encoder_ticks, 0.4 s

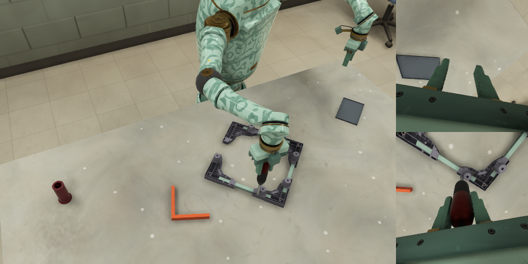R joints 100 63 -77 57 124 -120 64, 546 -573 182, 1 -1 -100, 50 86 0, 32. L joints 101 43 -87 101 127 -112 95, 521 200 151, 0 -1 -100, 0 100 -1, 46. Torso joints 235. Base. Camera 774 -1204 1086, -41 51 -75, 78 63 0
3189,2768,1167,2692,3461,679,2775,32,3202,2534,1057,3203,3488,771,3134,46,235,0,0,2048

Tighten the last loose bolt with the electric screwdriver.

3179,2770,1167,2696,3450,695,2768,0,3202,2532,1057,3201,3489,770,3135,46,234,0,0,2048
